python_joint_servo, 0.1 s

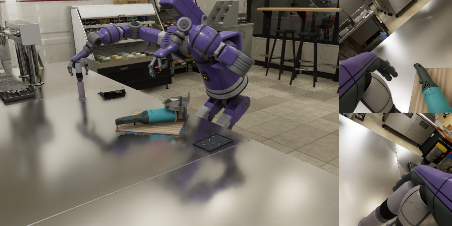R joints -23 119 50 77 81 -51 44, 640 -460 161, 4 -1 -100, 92 -40 4, 70, tips 15 4 125, 23 89 126, 6 89 125, -10 40 66. L joints 116 61 -49 118 76 -94 40, 508 229 260, 0 -1 -100, -98 18 0, 80, tips 15 1 124, 24 -94 126, 7 -95 125, -10 -40 66. Torso joints 299. Base. Camera 1288 1360 572, -55 -76 -34, -81 59 -2
right.servo_j([-0.406, 2.085, 0.866, 1.345, 1.421, -0.897, 0.771])
right.gripper.move(0.070)
right.move_thumb(0.015, 0.004, 0.125)
right.move_index(0.023, 0.089, 0.126)
right.move_middle(0.006, 0.089, 0.125)
right.move_ring(-0.010, 0.040, 0.066)
left.servo_j([2.020, 1.072, -0.851, 2.061, 1.326, -1.642, 0.701])
left.gripper.move(0.080)
left.move_thumb(0.015, 0.001, 0.124)
left.move_index(0.024, -0.094, 0.126)
left.move_middle(0.007, -0.095, 0.125)
left.move_ring(-0.010, -0.040, 0.066)
torso.move(0.299)
base.move(0.000, 0.000, 0.000)

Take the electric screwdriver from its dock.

right.servo_j([-0.410, 2.088, 0.866, 1.342, 1.421, -0.894, 0.773])
right.move_index(0.023, 0.090, 0.126)
left.move_index(0.024, -0.095, 0.126)
left.move_middle(0.007, -0.096, 0.125)
left.move_ring(-0.010, -0.040, 0.065)
